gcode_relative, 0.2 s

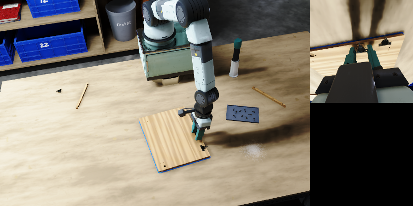R 469 33 35, 2 -15 -99, 99 12 0, 33. Camera 1352 -247 1173, -70 9 -71, 18 98 -6

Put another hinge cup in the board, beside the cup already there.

G91 G1 X0.4 Y-1.4 Z-3.1 A-0.5 B0.1 C-0.1 S22.7
